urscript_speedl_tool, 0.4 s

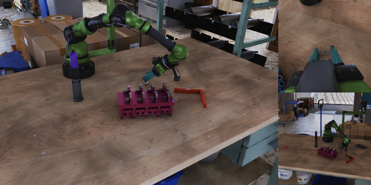R 55 588 1193, -64 71 30, 41 -1 91, 40. Camera 631, 1 49 87, 100 -2 0

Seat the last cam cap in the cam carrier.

speedl(in_tool([-0.004, 0.000, 0.004, 0.01, 0.01, 0.04]), a=5)
rq_move(146)
